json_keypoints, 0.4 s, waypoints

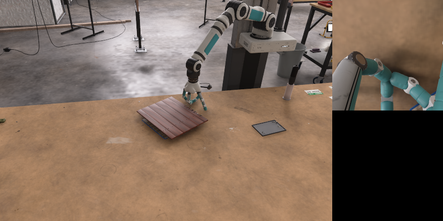R 418 -550 3, 0 2 -100, 26 -97 -2, 2, tips 0 -5 131, 102 -33 137, 7 8 132, -7 8 132, -102 -33 138. Base. Camera 1743 -894 864, -82 11 -56, 14 99 0
{"arm": {"points": [418.1, -553.0, 123.4, 415.0, -539.4, 3.7, 420.7, -560.8, 3.2], "thumb": [0.0, -5.2, 131.2], "index": [102.3, -33.0, 137.2], "middle": [7.0, 8.4, 131.7], "ring": [-7.2, 8.5, 131.7], "little": [-102.2, -32.9, 138.1]}, "base": [0.0, 0.0, 0.000]}

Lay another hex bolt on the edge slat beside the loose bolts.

{"arm": {"points": [417.7, -552.3, 149.5, 415.3, -540.4, 29.6, 420.5, -559.8, 29.3], "thumb": [0.0, -4.0, 130.4], "index": [99.3, -32.0, 139.2], "middle": [5.4, 7.6, 130.8], "ring": [-5.5, 7.5, 130.7], "little": [-102.2, -33.1, 137.8]}}
